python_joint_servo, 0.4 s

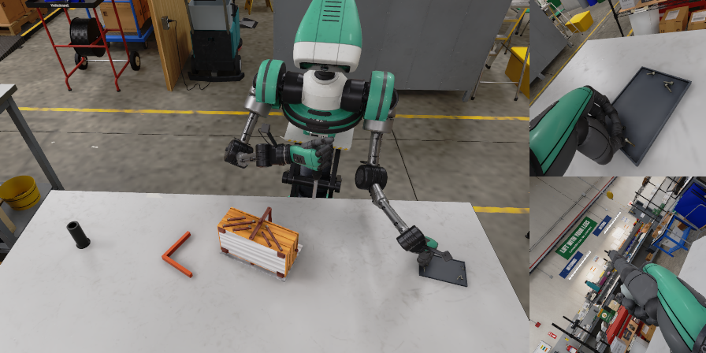R joints 52 15 -28 103 113 -51 44, 442 86 430, -62 75 22, 78 61 11, 0, tips 67 95 79, 22 33 70, 5 30 60, -11 28 56, -27 35 67. L joints 43 -1 23 75 -53 -115 116, 484 448 1, 11 18 -98, 86 -51 0, 0, tips 17 -43 106, 19 -52 107, 7 -45 63, -10 -43 56, -22 -41 51. Torso joints 204. Base. Camera 1273 101 1053, -70 -19 -69, -26 97 -1
right.servo_j([0.911, 0.254, -0.493, 1.799, 1.970, -0.884, 0.768])
right.gripper.move(0.000)
right.move_thumb(0.067, 0.095, 0.079)
right.move_index(0.022, 0.033, 0.070)
right.move_middle(0.005, 0.030, 0.060)
right.move_ring(-0.011, 0.028, 0.056)
right.move_little(-0.027, 0.035, 0.067)
left.servo_j([0.759, -0.011, 0.401, 1.303, -0.928, -2.010, 2.033])
left.gripper.move(0.000)
left.move_thumb(0.017, -0.043, 0.106)
left.move_index(0.019, -0.052, 0.107)
left.move_middle(0.007, -0.045, 0.063)
left.move_ring(-0.010, -0.043, 0.056)
left.move_little(-0.022, -0.041, 0.051)
torso.move(0.204)
base.move(0.000, 0.000, 0.000)

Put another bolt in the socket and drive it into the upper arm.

right.servo_j([0.918, 0.255, -0.495, 1.798, 1.968, -0.885, 0.770])
right.move_thumb(0.064, 0.096, 0.080)
right.move_index(0.022, 0.035, 0.064)
right.move_middle(0.005, 0.032, 0.058)
right.move_ring(-0.011, 0.029, 0.051)
right.move_little(-0.027, 0.036, 0.064)
left.servo_j([0.915, -0.043, 0.575, 1.115, -1.064, -2.008, 2.197])
left.move_thumb(0.022, -0.066, 0.088)
left.move_index(0.024, -0.031, 0.091)
left.move_middle(0.007, -0.044, 0.063)
left.move_little(-0.021, -0.041, 0.051)
